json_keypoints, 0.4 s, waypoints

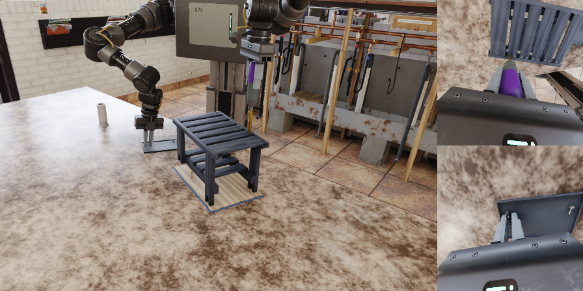R 414 -172 17, 8 -9 -99, -67 73 -12, 9. L 542 289 363, 3 -3 -100, -71 -70 0, 33. Base. Camera 1478 517 624, -85 -30 -44, -35 94 3
{"right": {"points": [404.4, -161.4, 135.7, 423.4, -182.5, 18.2, 404.0, -161.4, 14.8]}, "left": {"points": [538.1, 292.3, 483.3, 523.2, 270.3, 363.4, 560.7, 307.5, 363.5]}, "base": [0.0, 0.0, 0.000]}

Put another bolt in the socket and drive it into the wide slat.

{"right": {"points": [414.4, -171.3, 133.5, 423.9, -182.7, 13.5, 404.1, -161.1, 13.5]}, "left": {"points": [538.8, 293.2, 479.5, 534.8, 282.5, 359.6, 548.9, 296.6, 359.6]}, "base": [0.0, -0.1, 0.000]}
